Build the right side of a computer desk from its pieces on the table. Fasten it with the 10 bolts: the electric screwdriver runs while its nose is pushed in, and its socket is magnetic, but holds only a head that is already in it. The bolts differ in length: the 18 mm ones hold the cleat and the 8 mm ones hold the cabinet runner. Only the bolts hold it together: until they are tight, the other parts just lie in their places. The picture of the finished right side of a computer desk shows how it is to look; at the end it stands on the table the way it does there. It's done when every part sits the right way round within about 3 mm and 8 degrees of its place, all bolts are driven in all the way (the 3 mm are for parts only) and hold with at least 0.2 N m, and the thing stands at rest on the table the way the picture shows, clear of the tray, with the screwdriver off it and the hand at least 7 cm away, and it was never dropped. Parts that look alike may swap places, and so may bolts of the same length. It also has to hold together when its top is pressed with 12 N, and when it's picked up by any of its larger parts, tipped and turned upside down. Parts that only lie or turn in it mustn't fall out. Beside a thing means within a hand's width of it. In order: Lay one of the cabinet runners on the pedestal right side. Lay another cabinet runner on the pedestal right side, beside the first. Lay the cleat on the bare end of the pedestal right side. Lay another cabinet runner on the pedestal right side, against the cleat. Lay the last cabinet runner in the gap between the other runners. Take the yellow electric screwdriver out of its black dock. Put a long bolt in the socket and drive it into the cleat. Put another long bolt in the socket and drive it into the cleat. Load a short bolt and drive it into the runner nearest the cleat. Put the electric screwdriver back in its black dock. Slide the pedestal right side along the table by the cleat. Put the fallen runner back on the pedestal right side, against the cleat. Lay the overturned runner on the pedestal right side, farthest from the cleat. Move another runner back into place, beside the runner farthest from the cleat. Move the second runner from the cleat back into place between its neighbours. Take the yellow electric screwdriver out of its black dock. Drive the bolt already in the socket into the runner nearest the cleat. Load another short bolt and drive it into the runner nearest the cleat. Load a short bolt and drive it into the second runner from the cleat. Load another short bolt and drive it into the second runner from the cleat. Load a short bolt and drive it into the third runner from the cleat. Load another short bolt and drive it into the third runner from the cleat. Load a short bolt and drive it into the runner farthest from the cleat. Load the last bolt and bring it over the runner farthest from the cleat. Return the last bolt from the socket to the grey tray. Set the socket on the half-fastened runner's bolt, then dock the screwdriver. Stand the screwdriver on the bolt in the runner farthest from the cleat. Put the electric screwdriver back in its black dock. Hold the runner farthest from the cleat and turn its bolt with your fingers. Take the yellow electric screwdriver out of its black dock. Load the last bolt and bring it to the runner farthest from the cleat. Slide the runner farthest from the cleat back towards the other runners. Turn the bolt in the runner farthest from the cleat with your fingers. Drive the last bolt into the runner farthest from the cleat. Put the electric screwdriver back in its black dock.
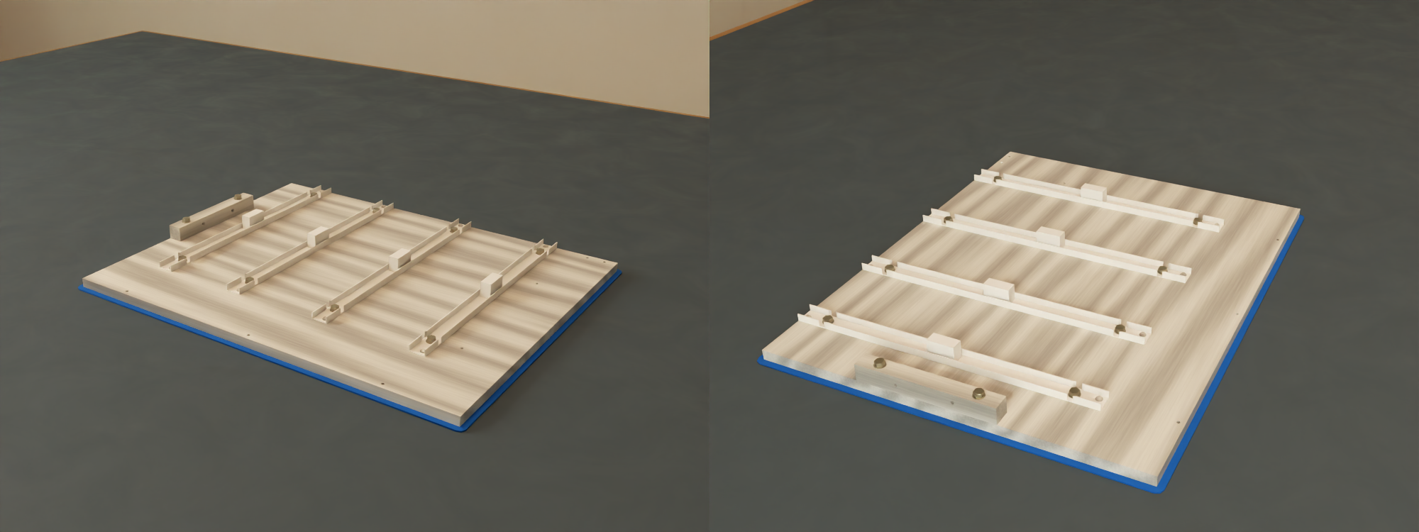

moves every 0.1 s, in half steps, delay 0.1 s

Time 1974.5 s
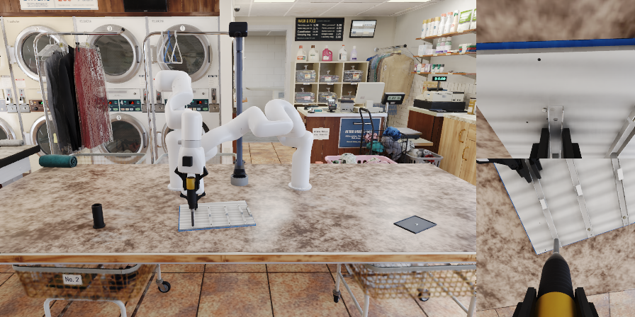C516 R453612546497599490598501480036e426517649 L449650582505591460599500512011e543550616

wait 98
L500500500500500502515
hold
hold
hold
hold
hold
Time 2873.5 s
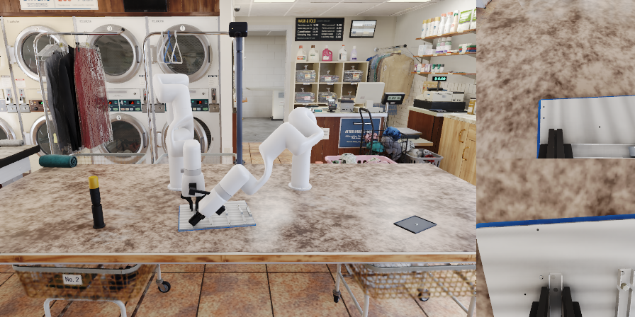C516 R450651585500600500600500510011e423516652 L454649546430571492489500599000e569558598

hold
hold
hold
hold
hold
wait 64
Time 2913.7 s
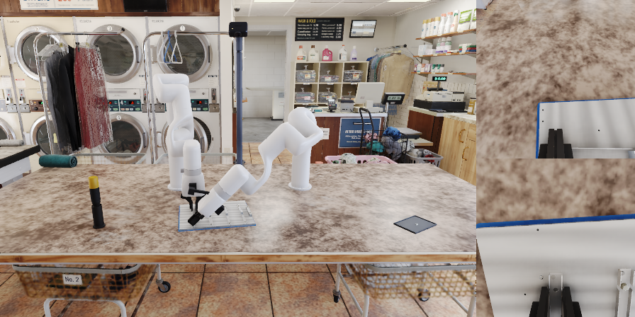C516 R450651585500600500600500510011e423516652 L453649546429570492489501599000e568558598

hold
hold
hold
hold
hold
hold
hold
hold
hold
hold
hold
hold
hold
hold
hold
hold
hold
hold
hold
hold
hold
hold
hold
hold
hold
hold
hold
hold
hold
hold
hold
hold
L501514502
hold
hold
L501516502
hold
L503518503
hold
hold
L503520503
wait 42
L505522503
hold
L505524503
hold
L507526504503500497500
hold
hold
hold
hold
hold
hold
hold
hold
hold
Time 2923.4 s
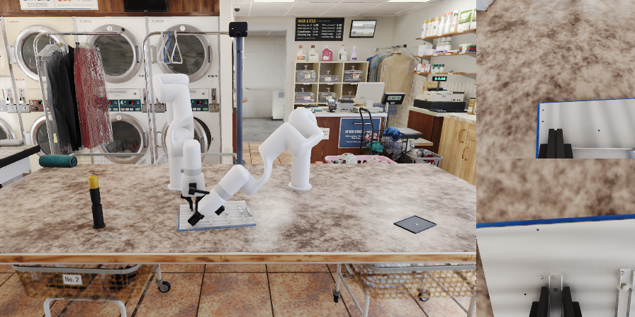C516 R450651585500600500600500510011e423516652 L453649546429570492489501599000e569559597

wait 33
L507528504
hold
L507530504
hold
L509532504
hold
L509534504
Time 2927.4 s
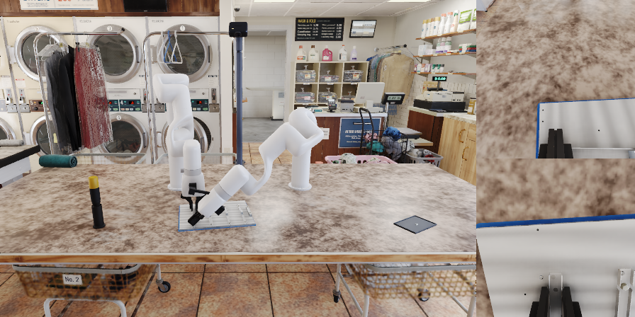C516 R450651585500600500600500510011e423516652 L453649546429570491489501599000e569559597

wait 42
L509534506
L509536506
hold
L511538507
hold
hold
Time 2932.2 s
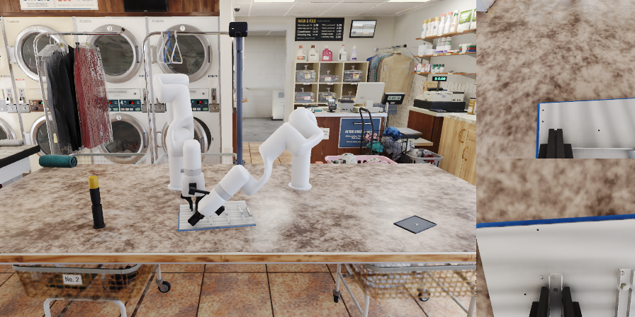C516 R450651585500600500600500510011e423516652 L453649546428569491489501599000e569559597

L512540509
hold
hold
hold
hold
hold
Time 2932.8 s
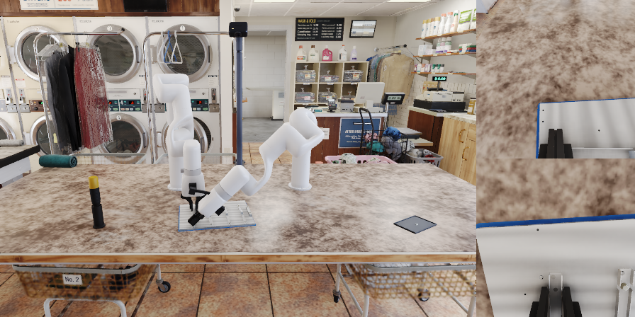C516 R450651585500600500600500510011e423516652 L453649546428569491489502599000e569559597

hold
hold
hold
hold
hold
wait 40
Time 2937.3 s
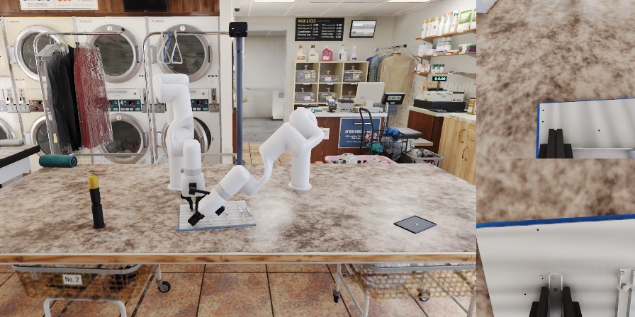C516 R450651585500600500600500510011e423516652 L453649546428569491489502599000e569559597

hold
hold
hold
hold
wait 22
L513542507
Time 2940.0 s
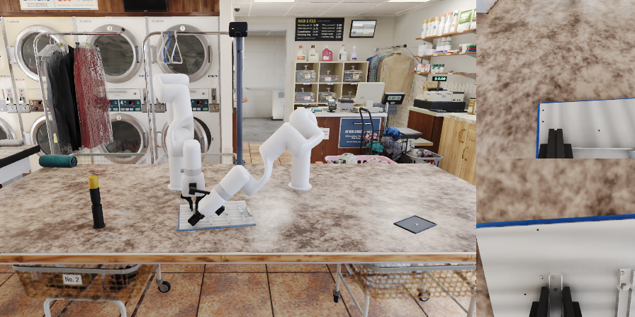C516 R450651585500600500600500510011e423516652 L453649546428569491489502599000e569559597

L512544509
hold
L512546509
hold
L512548509
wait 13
L512548509506502493500
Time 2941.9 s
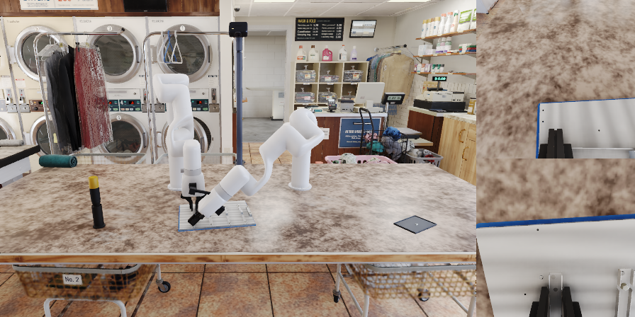C516 R450651585500600500600500510011e423516652 L453649546428569491489502599000e569559597

L512548509506504493500
L512548509503504495500
L512548509503504495500
L512548509506504493500
hold
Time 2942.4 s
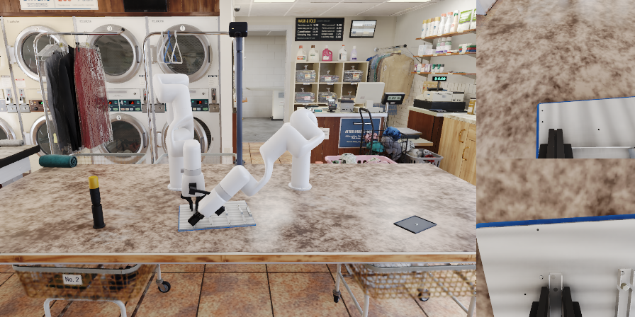C516 R450651585500600500600500510011e423516652 L453649546428569492491502600000e570560597

hold
hold
hold
hold
hold
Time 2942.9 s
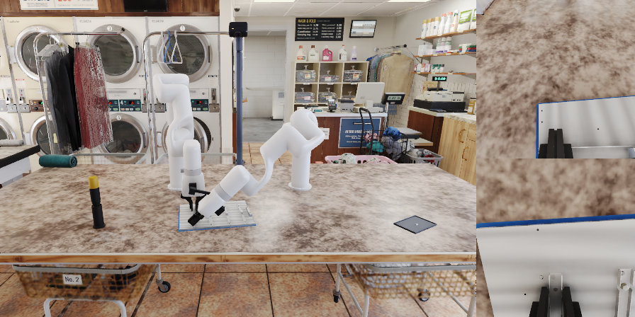C516 R450651585500600500600500510011e423516652 L453649546428569493492502600000e570560597

hold
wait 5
L512548509503504495500
L512548509503506495500
L512548509506506493500
L512548509506504493500
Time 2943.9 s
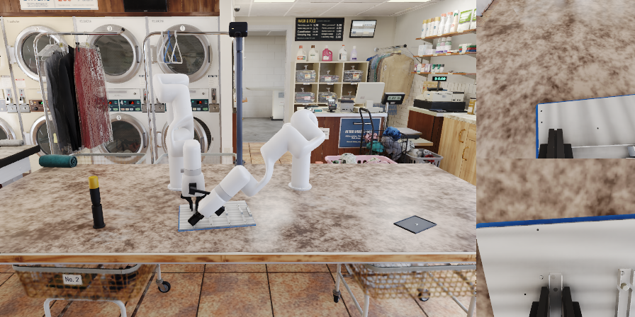C516 R450651585500600500600500510011e423516652 L453649546428569494494502600000e571561596

hold
hold
hold
hold
hold
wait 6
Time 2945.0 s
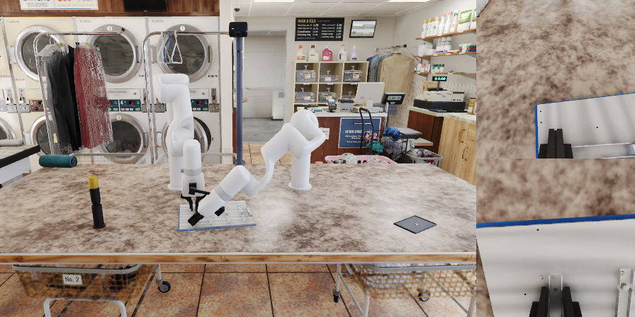C516 R450651585500600500600500510011e423516652 L453649546428569495496502600000e571561596

hold
hold
hold
hold
hold
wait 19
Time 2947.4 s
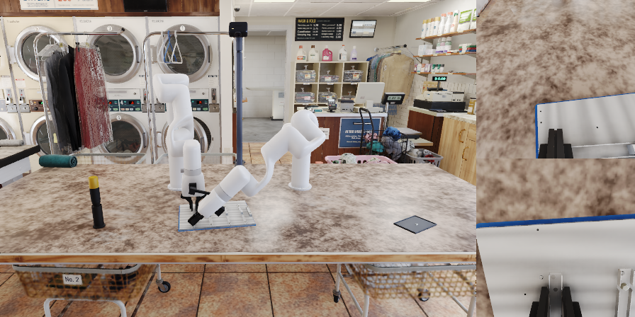C516 R450651585500600500600500510011e423516652 L453649546428569496496502600000e571561596

hold
hold
hold
hold
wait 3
L512548509506498493500
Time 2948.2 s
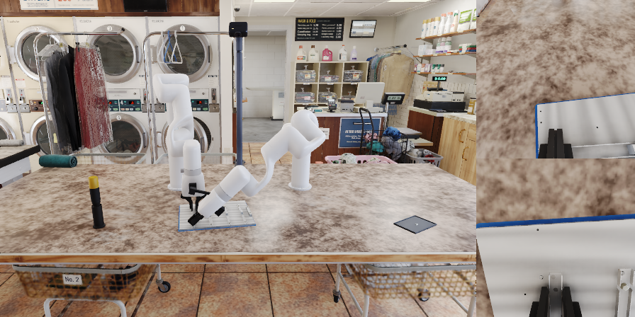C516 R450651585500600500600500510011e423516652 L453649546428569496496502600000e571561596

L513548507506496493500
hold
L513548507503496495500
hold
hold
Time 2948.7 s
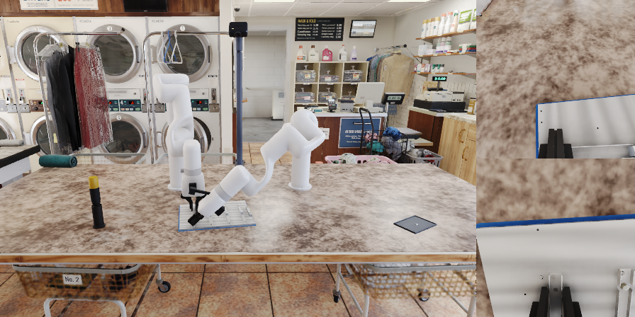C516 R450651585500600500600500510011e423516652 L453649546428569494494502600000e571561596

hold
hold
hold
hold
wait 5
L513548507506496493500
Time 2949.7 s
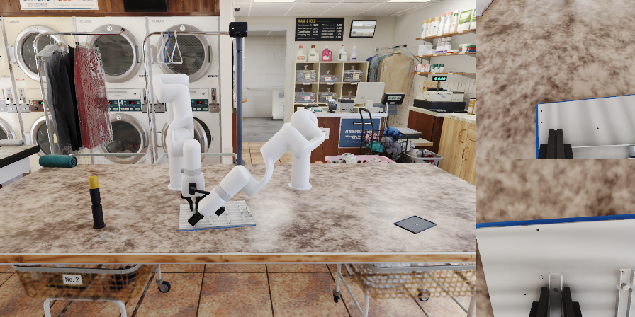C516 R450651585500600500600500510011e423516652 L453649546428569494494502600000e571560596

hold
hold
hold
hold
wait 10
R498500500
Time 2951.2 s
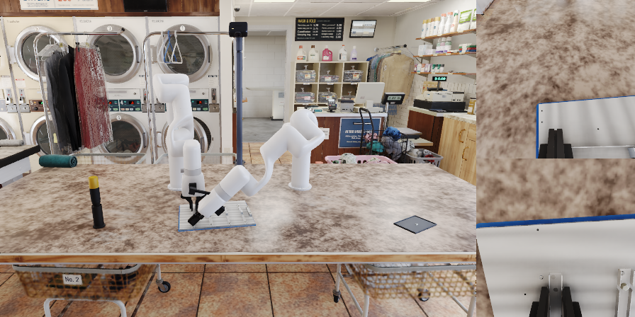C516 R450651585500600500600500510011e423516652 L453649546428569493492502600000e570560596

R498500500500498500500
R496500499
R496500499
R494500499
R494500499500498500500
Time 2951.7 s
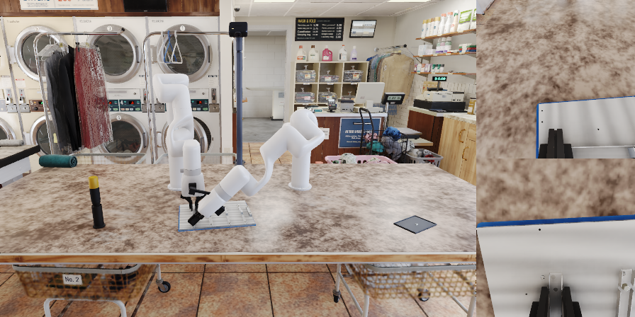C516 R449651585500600500599500511011e423516652 L453649546428569493492502600000e570560597

R494500499
R494500499
hold
hold
hold
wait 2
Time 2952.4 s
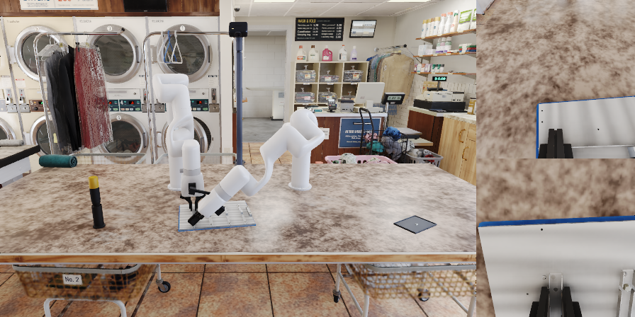C516 R449651585500600500599500512011e423516652 L453649546428569493492502600000e570560597

hold
hold
hold
hold
hold
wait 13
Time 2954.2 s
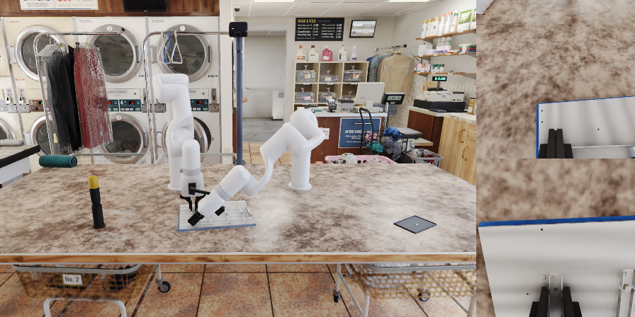C516 R449651585500600500599500512011e423516652 L453649546428569493492502600000e570560597

hold
hold
hold
hold
hold
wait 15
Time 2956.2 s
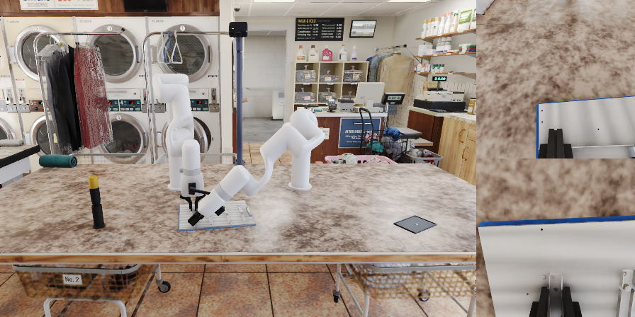C516 R449651585500600500599500512011e423516652 L453649546428569493492502600000e570560597

hold
hold
hold
L512548509
hold
hold
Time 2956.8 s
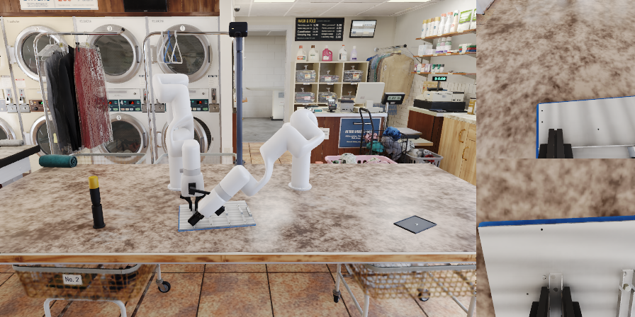C516 R449651585500600500599500512011e423516652 L453649546428569493492502600000e570560597

hold
hold
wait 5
R496500499
hold
R498500500
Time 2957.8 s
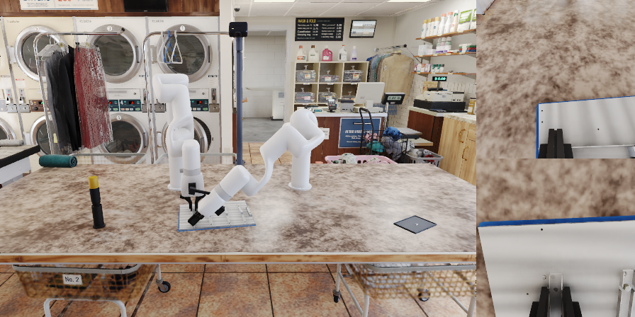C516 R449651585500600500599500512011e423516652 L453649546428569493492502600000e570560597

hold
R500500500500502502500
hold
R502500500500502500500
R504500501
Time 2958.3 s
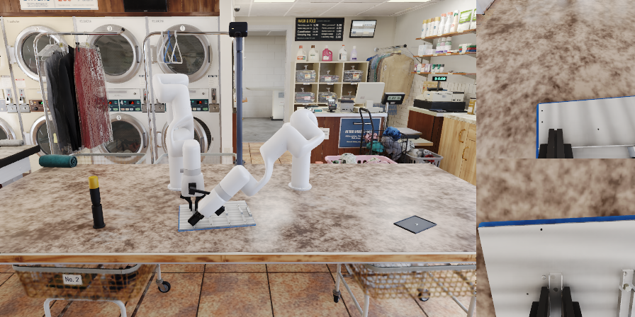C516 R449651585499600500599501511011e423516652 L453649546428569493492502600000e570560597

hold
R506500501500502500500
hold
R506500501500502500500
R506500501
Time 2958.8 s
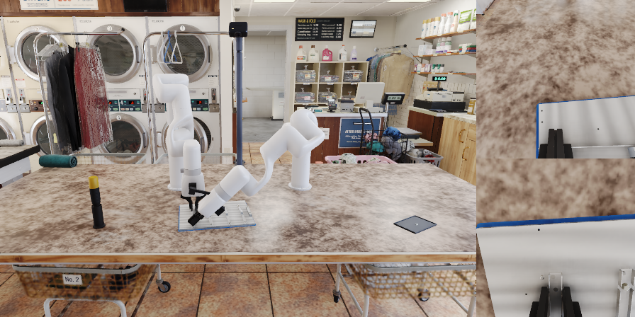C516 R449651585499600500599501510011e423516652 L453649546428569493492502600000e570560596

R506500501
R506500501500502498500
hold
hold
hold
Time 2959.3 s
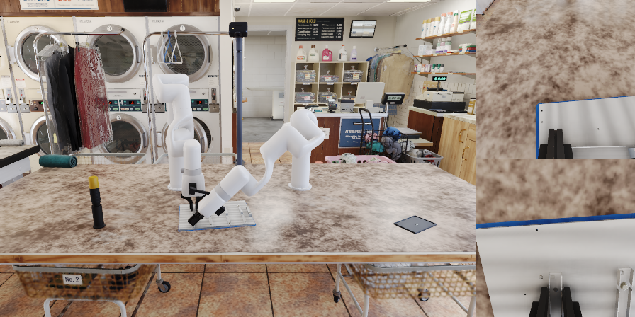C516 R450651585499600500600501509011e423516652 L453649546428569493492502600000e570560596

hold
hold
hold
hold
hold
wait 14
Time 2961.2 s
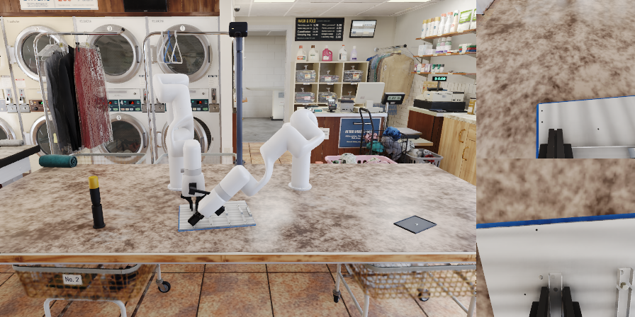C516 R450651585499600500600501509011e423516652 L453649546428569493492502600000e570560596

hold
hold
hold
hold
hold
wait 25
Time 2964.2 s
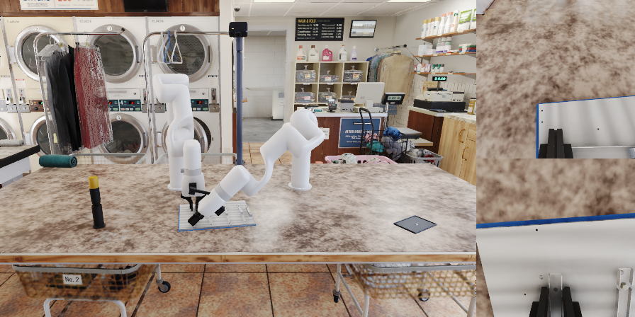C516 R450651585499600500600501509011e423516652 L453649546428569493492502600000e570560597

hold
hold
hold
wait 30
R506500501500500500500
R502500500500498500500
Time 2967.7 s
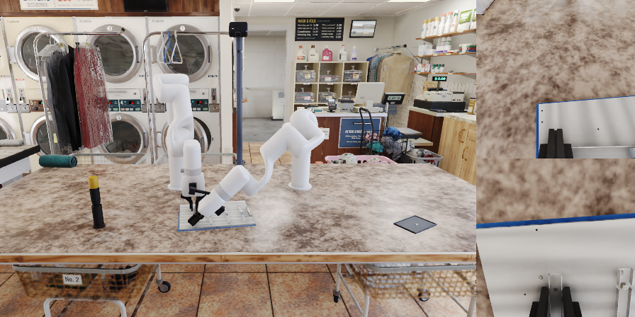C516 R450651585499600500600501509011e423516652 L453649546428569493492502600000e570560597

R498500500
R494500499500496498500 L512548509505498495500
R490500498
L512548509504498493500
R496500499
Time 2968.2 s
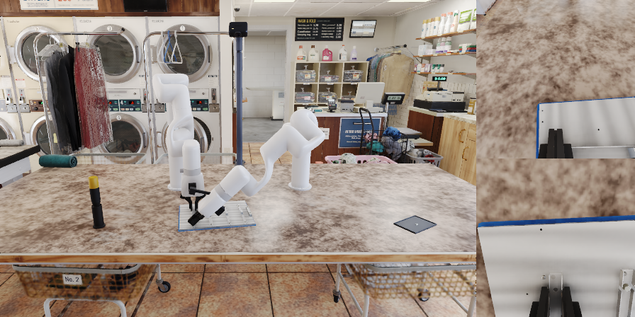C516 R449651585500600500599500511011e423516652 L453649546428568492491502600000e570560596

R500500500
R504500501500502502500 L512548509505498495500
R506500501500504502500
R510500502500504500500
L512548509506498493500
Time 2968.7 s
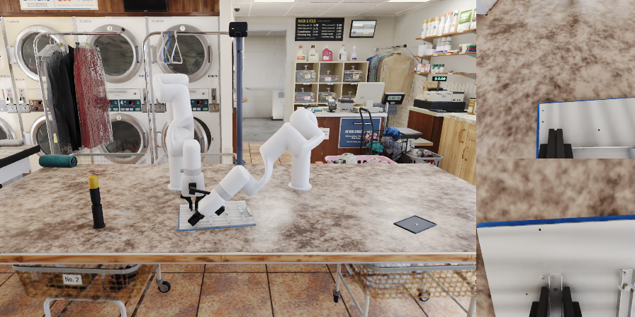C516 R449651585499600500600501510011e423516652 L453649546428569491490502599000e570560597

R504500501
R500500500
R496500499502498499500
R492500500502496500500 L512548509506498493500
R490500499500496500500
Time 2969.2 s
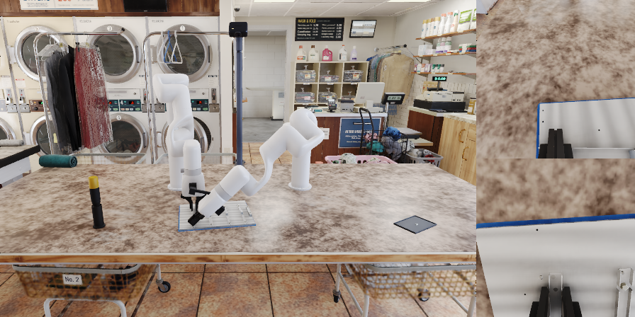C516 R450651585500600500599500510011e423516652 L453649546428569491490502599000e570559597

hold
L512548509505498495500
R498500500
R502500500501504502500
R506500501
